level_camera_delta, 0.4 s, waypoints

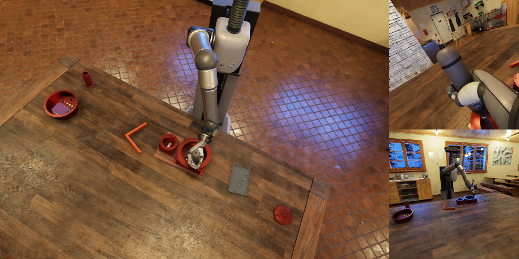R 116 1009 423, 22 36 -91, -97 16 -18, 0, tips 13 41 100, 18 45 104, 3 46 104, -10 45 101. Base. Camera 1168, 9 85 52, 100 -10 0

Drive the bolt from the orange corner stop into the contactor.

R501504501501500500500t506502500i499493497m500499499r500500501 B500499500
